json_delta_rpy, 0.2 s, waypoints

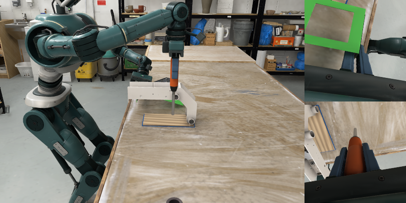R 534 -334 294, 0 0 -100, 1 -100 0, 29. L 366 57 57, -13 -73 -67, -95 -8 29, 7. Base. Camera 487 -1218 560, -3 92 -39, 100 4 0

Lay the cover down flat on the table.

{"right": {"position": {"x": -0.3, "y": 0.1, "z": 0.8}, "grip": 0.00}, "left": {"position": {"x": -0.2, "y": 0.6, "z": -21.0}, "rotation": {"roll": -0.8, "pitch": -3.0, "yaw": -3.4}, "grip": 0.00}, "base": {"forward": 0.0, "left": -0.1, "turn_left": 0.0}}
